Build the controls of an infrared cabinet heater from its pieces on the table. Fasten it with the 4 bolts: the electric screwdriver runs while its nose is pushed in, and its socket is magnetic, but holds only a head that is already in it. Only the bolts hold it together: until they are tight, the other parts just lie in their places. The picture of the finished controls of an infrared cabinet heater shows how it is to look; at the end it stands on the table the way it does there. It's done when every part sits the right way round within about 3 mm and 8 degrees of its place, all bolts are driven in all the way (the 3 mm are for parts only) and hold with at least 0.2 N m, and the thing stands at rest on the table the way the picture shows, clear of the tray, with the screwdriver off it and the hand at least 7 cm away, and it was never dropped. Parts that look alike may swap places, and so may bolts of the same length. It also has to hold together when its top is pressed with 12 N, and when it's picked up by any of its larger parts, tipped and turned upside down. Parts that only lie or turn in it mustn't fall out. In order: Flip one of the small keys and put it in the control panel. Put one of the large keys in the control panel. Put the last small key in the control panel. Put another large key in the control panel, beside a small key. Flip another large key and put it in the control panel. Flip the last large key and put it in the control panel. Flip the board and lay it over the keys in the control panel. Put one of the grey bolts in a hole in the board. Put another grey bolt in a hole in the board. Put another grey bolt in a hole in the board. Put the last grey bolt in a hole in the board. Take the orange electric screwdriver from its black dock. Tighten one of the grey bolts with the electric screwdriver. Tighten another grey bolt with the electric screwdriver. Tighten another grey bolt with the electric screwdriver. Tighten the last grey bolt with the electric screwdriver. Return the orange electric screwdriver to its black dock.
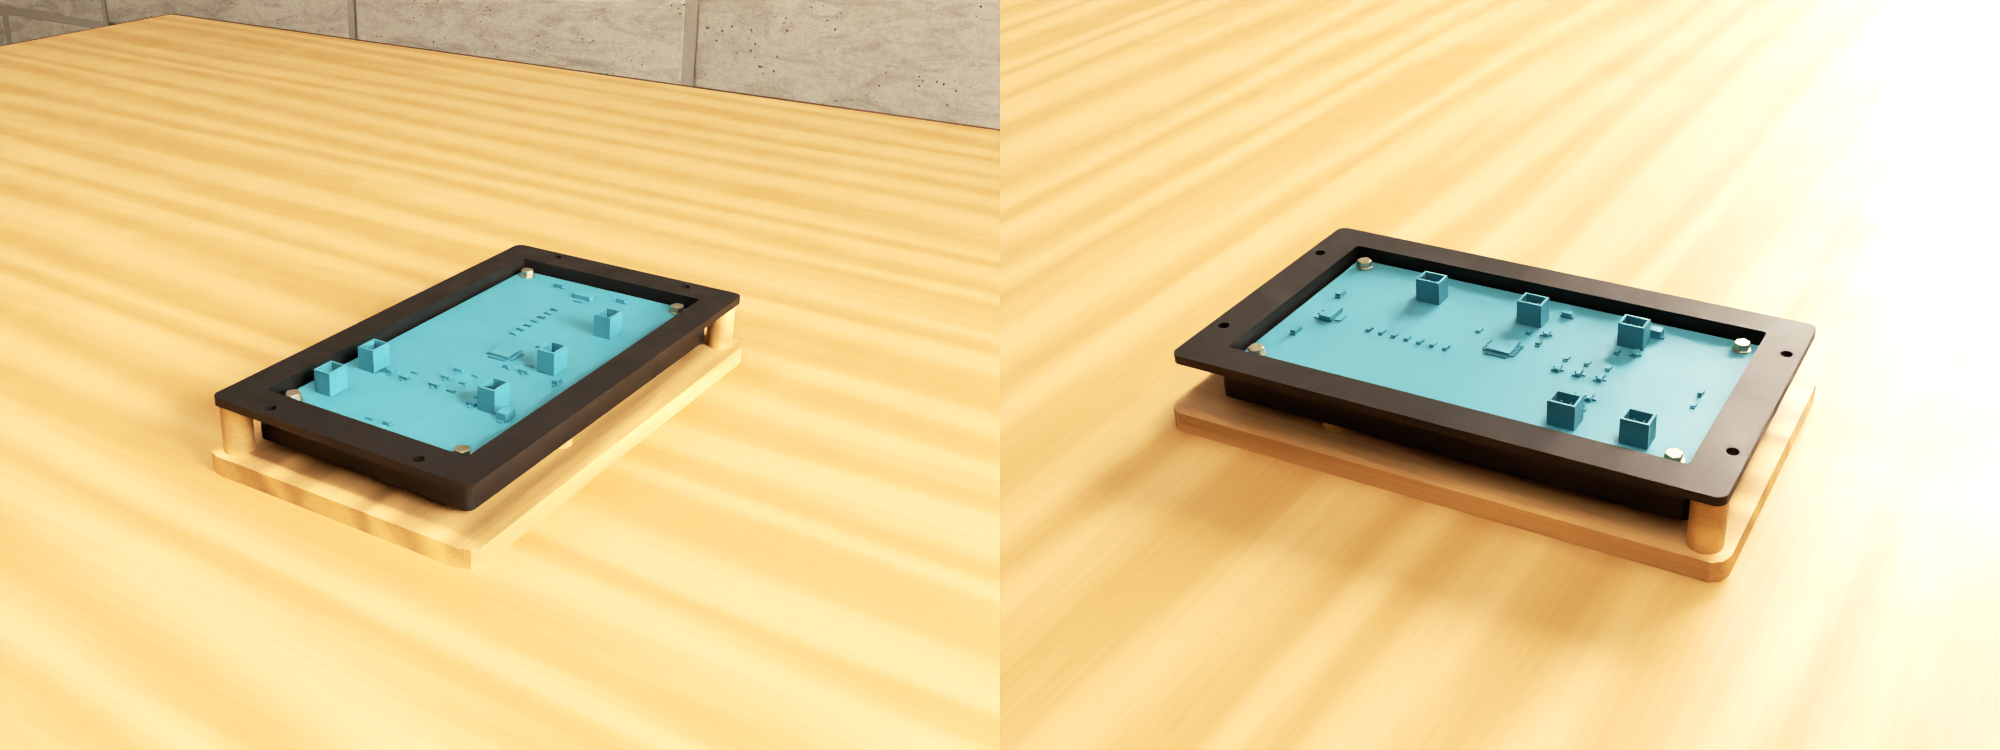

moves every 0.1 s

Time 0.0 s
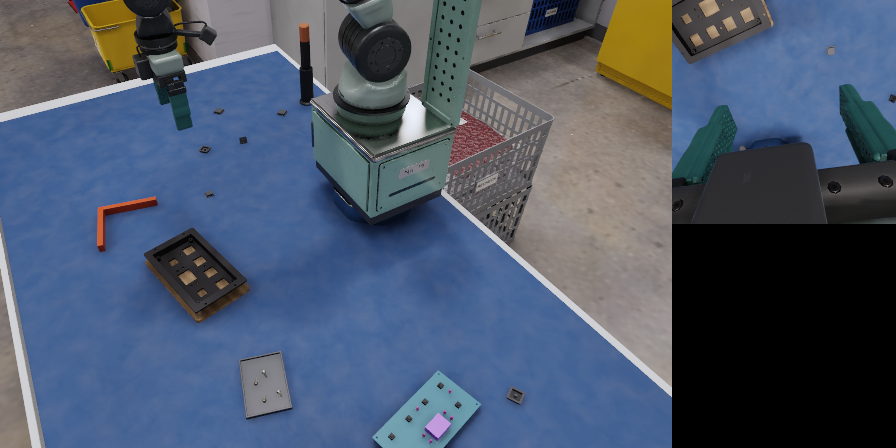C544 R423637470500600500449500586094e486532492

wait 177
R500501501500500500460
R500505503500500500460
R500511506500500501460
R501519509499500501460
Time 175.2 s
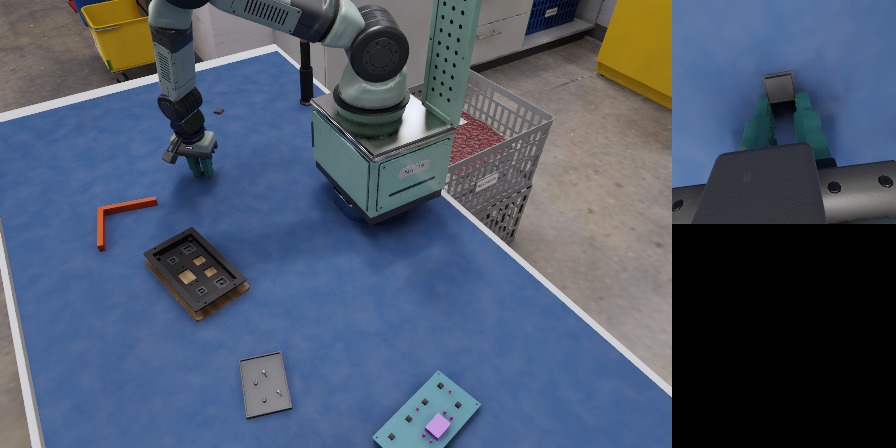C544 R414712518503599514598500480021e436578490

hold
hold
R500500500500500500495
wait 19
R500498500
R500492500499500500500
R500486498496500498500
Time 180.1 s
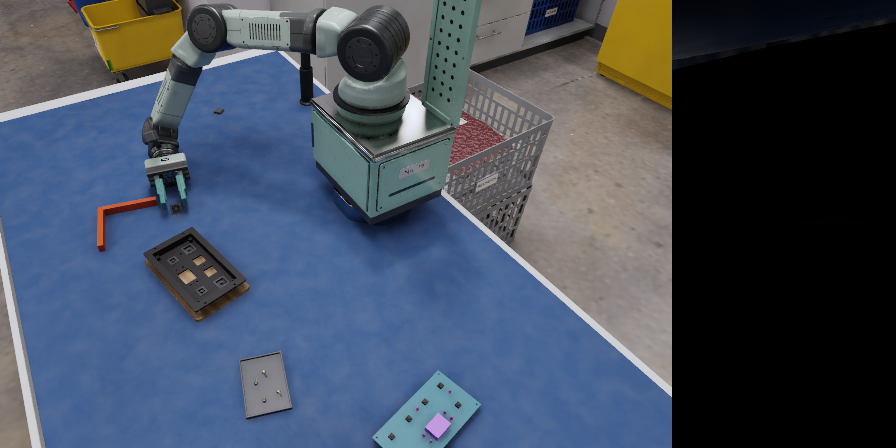C544 R405704481532522408595500533035e433624538

hold
hold
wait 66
R500498500
R500493500501499501500
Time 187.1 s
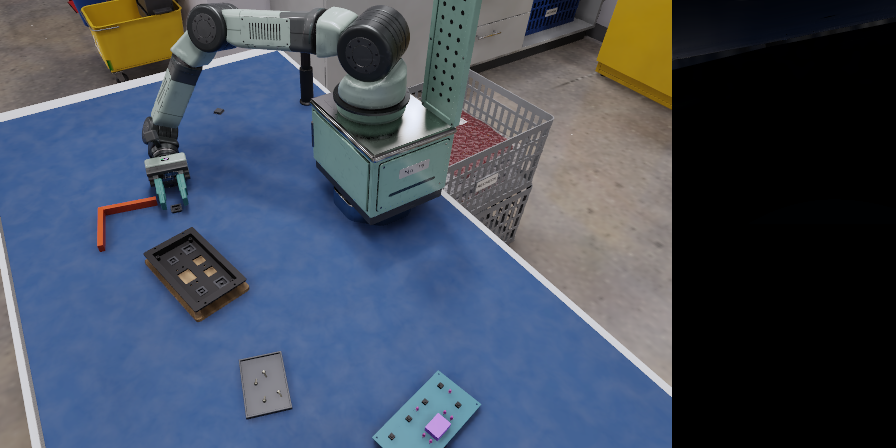C544 R406704481532522408595500533038e433624538

R500491501503496502500
R501494501507491504500
R503499502511485506500
R504501502514481509500
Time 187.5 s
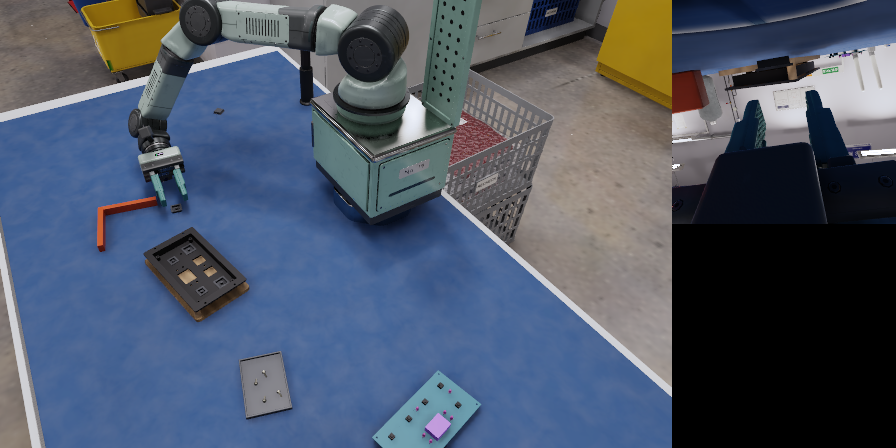C544 R406702482544535417588502547038e431618534

R504502503515478511500
R503501503516477512500
R502501504516476514500
R502501504514476516500
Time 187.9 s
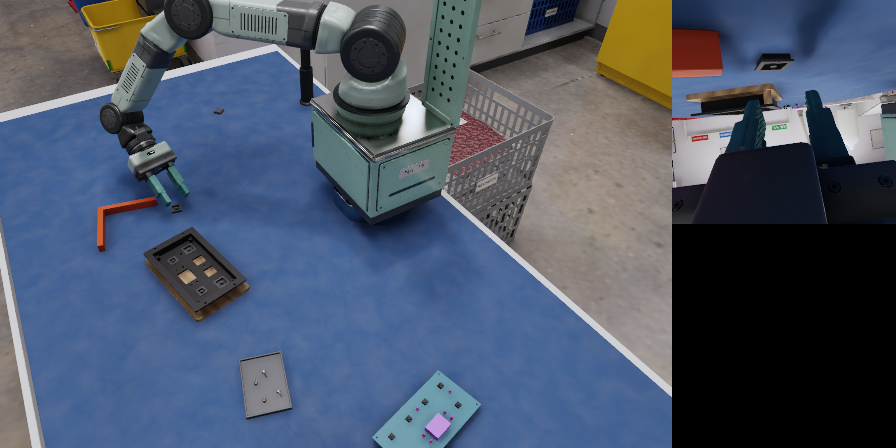C544 R407702483557560444568503574038e428608521

R501501504512477517500
R500500504511477518500
R499499504509477518500
R498499504509476519500
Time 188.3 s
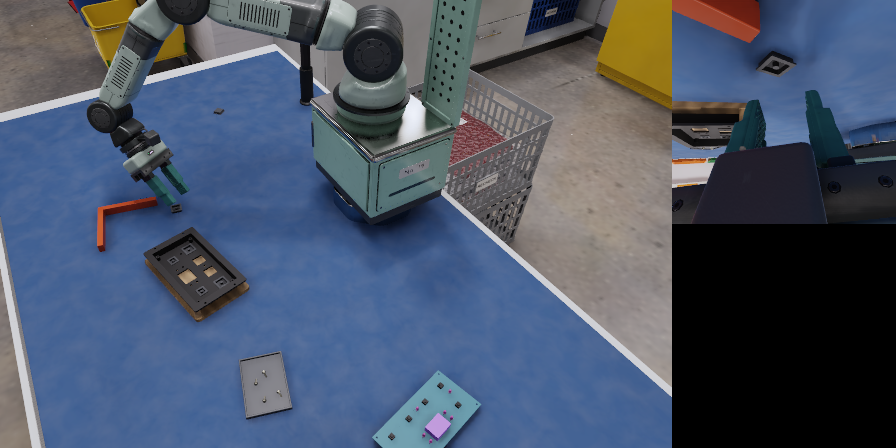C544 R408703485553581473538506592038e429595509

R497499504509476520500
R496499502508476520500
R496499502506477520500
R496498501503477520500
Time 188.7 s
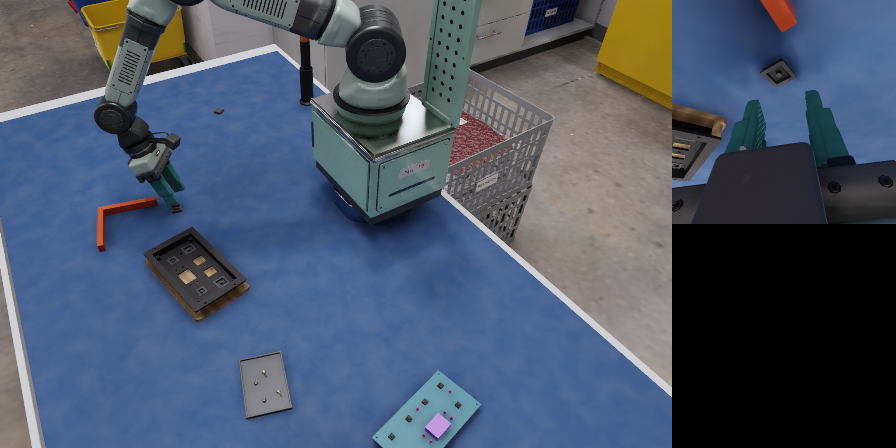C544 R406702486532595496504503600038e433582499

R495497500501477520500
R495497499500478519500
R496498499499481517500
R498500499498485513500
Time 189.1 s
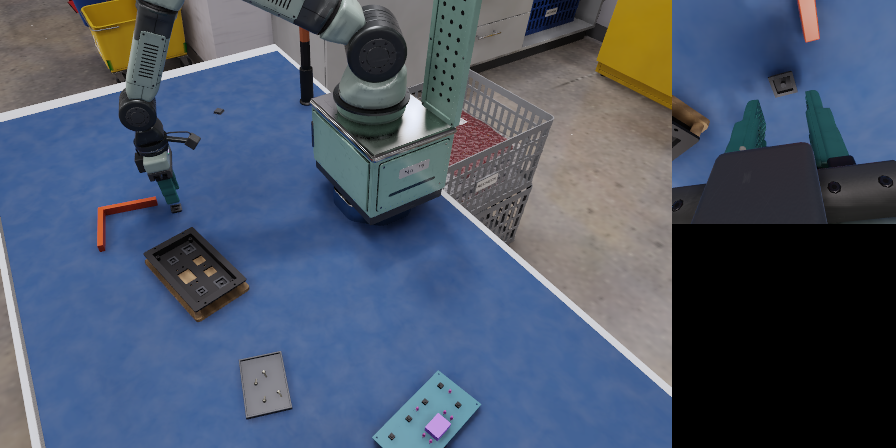C544 R404701486507600501474501596038e438572496

R499503500499489509500
R499507500
R500509500
R500507500500500500500
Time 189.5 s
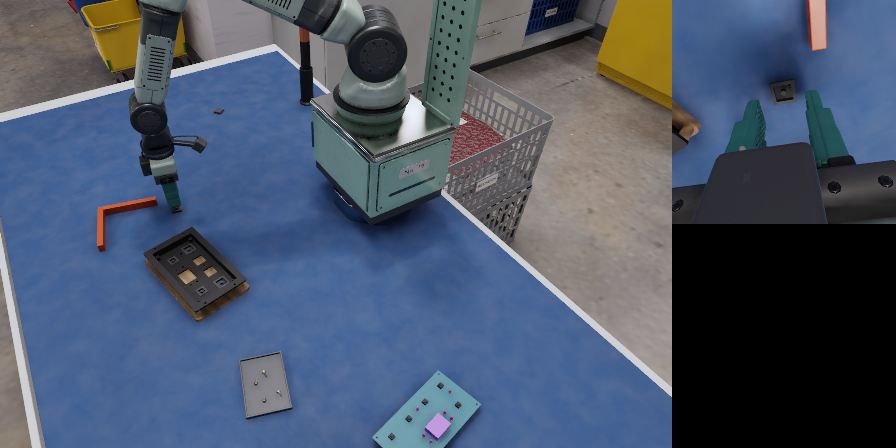C544 R404704486501600501467500594038e438572495

hold
hold
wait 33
R500506499499500501500
R500512499
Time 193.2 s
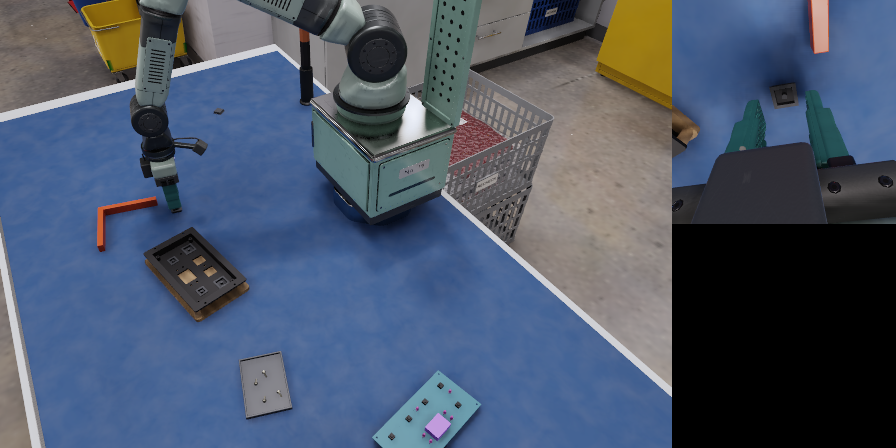C544 R404706486500600500466500594038e438573495

R501514500
R500511500
R500509500
R499508500
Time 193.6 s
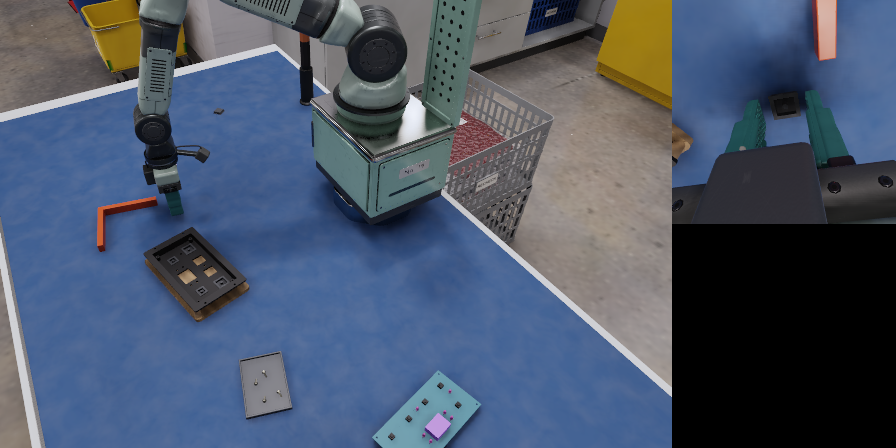C544 R404710486500600500466500594038e436577495

R499505501
hold
hold
R501500500500501500483
hold
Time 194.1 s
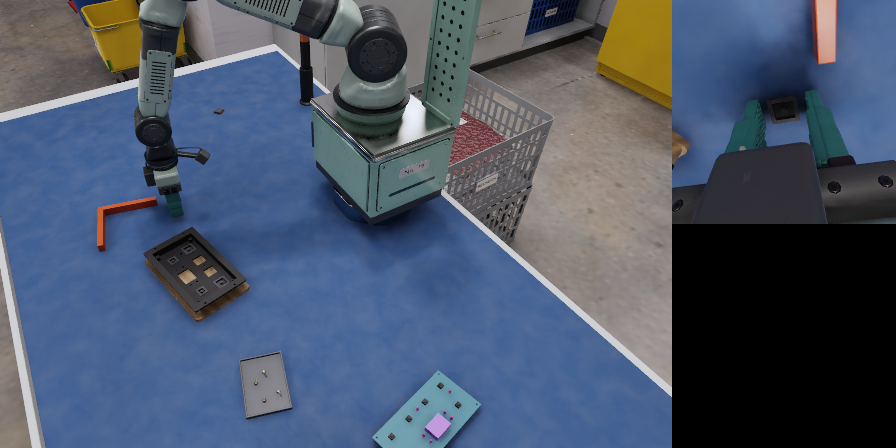C544 R404712486500600500467500594038e435578495

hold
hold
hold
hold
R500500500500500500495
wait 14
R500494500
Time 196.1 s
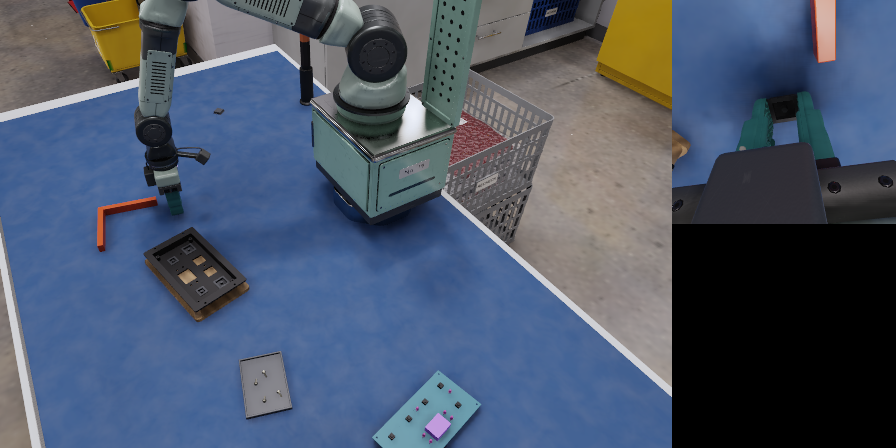C544 R404712486500600500467500595025e435578495

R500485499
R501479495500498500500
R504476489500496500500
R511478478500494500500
